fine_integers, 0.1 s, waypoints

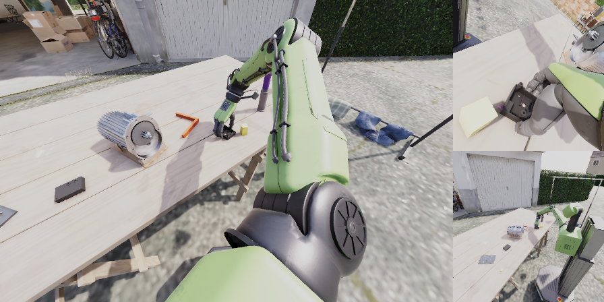R 450 -437 14, 0 0 -100, 2 100 0, 53, tips 15 13 124, 24 81 126, 6 81 125, -10 40 63. Base. Head -48 50. Camera 102 -58 486, 43 -48 -77, -74 -67 0
44973,-43729,1450,-369,-31371,-26,5284,1517,1280,12437,2367,8060,12553,636,8068,12500,-983,4038,6307,0,0,0,-8376,8710

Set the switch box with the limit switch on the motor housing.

44972,-43738,1529,-368,-31359,-142,3784,1519,2135,12364,2346,7684,12540,630,7696,12426,-983,4039,6002,2,0,-3,-8221,8783
